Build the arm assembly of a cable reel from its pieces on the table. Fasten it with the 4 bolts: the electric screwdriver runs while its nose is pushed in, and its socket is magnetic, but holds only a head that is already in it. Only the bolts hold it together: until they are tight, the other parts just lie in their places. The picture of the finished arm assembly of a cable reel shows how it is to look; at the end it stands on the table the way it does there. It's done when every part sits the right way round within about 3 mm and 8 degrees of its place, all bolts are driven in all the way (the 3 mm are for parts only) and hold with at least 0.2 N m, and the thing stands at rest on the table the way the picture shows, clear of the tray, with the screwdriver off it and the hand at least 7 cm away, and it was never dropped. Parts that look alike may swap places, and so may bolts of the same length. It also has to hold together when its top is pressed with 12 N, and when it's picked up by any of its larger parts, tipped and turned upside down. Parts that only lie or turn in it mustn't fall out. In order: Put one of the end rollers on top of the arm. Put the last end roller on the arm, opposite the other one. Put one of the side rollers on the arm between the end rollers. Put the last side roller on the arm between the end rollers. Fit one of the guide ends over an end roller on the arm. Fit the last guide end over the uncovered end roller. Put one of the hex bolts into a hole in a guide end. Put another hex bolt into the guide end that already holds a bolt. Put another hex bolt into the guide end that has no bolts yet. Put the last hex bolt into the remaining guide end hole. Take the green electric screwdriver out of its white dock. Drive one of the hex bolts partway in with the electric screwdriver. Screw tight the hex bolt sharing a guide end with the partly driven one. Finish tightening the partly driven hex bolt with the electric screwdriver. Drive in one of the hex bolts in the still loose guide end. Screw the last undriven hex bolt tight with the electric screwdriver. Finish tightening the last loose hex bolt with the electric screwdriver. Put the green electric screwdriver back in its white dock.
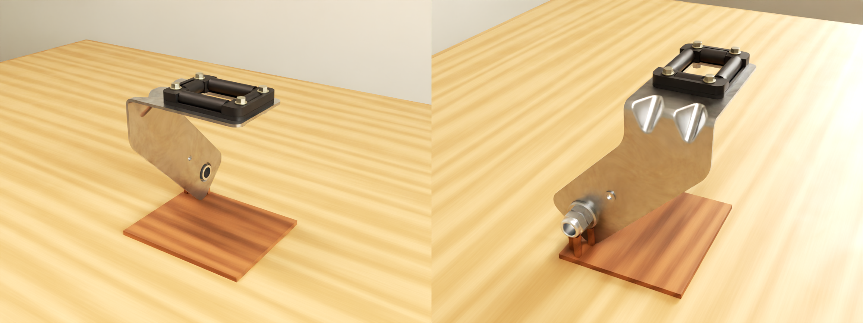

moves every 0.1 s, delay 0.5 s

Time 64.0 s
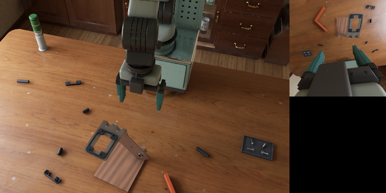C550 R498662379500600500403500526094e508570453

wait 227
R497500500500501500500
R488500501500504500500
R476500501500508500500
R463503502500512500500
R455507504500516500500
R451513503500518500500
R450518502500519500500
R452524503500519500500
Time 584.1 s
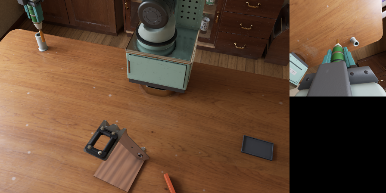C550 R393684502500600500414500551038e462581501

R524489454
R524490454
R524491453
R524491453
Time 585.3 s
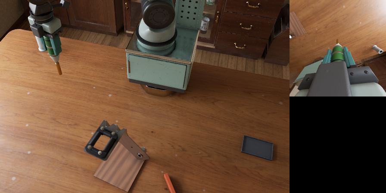C550 R424674442500600500414500551038e482570478

R523493455
R524493455
R525492454
R526492454
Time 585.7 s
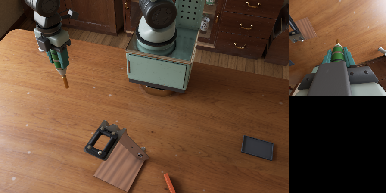C550 R433671425500600500414500551038e483570474

R525492454
R523493454
R524493452
R524493454
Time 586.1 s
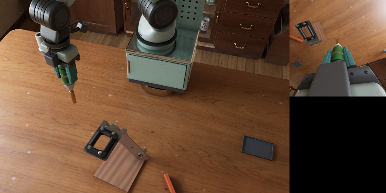C550 R445668403500600500414500551038e482572466

R523495458
R519500463
R514505472
R508509484
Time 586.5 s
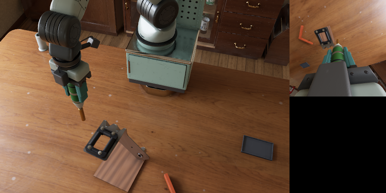C550 R455665383500600500414500551038e480576455

R503508494
R501504499
hold
R500499500
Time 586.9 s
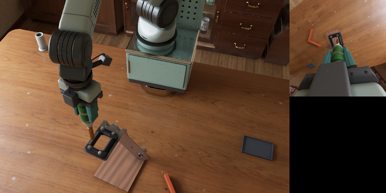C550 R463665367500600500414500551038e479582443

hold
hold
hold
hold
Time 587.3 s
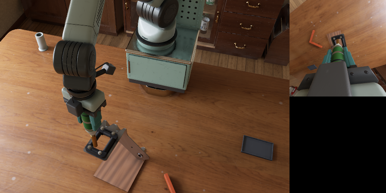C550 R464667366500600500414500551038e479583442

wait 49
R500500500
R499502499499500500500
R499505499
R500505501
R501505501
R500504500
R500504500
R500503500
R500502500
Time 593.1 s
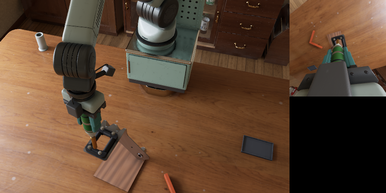C550 R464669365500600499414500551038e478583442

hold
R500500500
R500500500
R500500500
